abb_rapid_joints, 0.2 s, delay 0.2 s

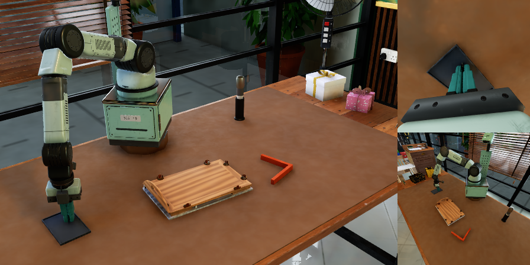R joints 112 63 14 94 -30 27 -5, -101 -526 17, 0 0 -100, 96 28 0, 6. Camera 485 -1601 875, -14 88 -45, 99 15 -2
MoveAbsJ [111.7,62.9,14.3,94.1,-29.7,27.0,-4.5], vmax, fine, tool0;
g_MoveTo 6.2;

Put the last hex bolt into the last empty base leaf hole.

MoveAbsJ [111.9,62.4,14.5,94.2,-29.6,27.5,-4.7], vmax, fine, tool0;
g_MoveTo 3.6;
